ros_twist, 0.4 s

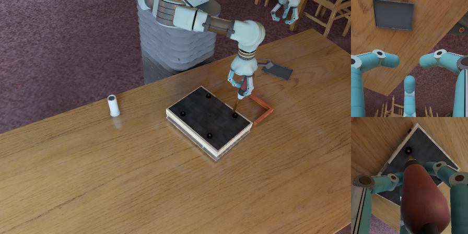R 629 -182 237, 6 1 -100, 25 -97 1, 21, tips 0 -14 141, 32 13 148, -6 -4 137. L 451 303 260, 0 0 -100, -59 -81 0, 34, tips 0 25 132, 22 -12 133, -22 -12 133. Base. Camera 1080 -875 1002, -49 40 -77, 62 78 1

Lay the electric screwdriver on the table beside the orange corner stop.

right_twist: {linear: {x: 0.000, y: 0.000, z: 0.000}, angular: {x: 0.00, y: 0.00, z: 0.00}}
right_gripper: {position: 0.005}
right_thumb: {thumb_x: 0.003, thumb_y: -0.003, thumb_z: 0.003}
right_index: {index_x: -0.018, index_y: 0.017, index_z: -0.006}
right_middle: {middle_x: -0.005, middle_y: -0.006, middle_z: 0.002}
left_twist: {linear: {x: 0.000, y: 0.000, z: 0.000}, angular: {x: 0.00, y: 0.00, z: 0.00}}
left_gripper: {position: 0.034}
left_thumb: {thumb_x: 0.000, thumb_y: 0.000, thumb_z: 0.000}
left_index: {index_x: 0.000, index_y: 0.000, index_z: 0.000}
left_middle: {middle_x: 0.000, middle_y: 0.000, middle_z: 0.000}
cmd_vel: {linear: {x: 0.000, y: 0.000}, angular: {z: 0.000}}
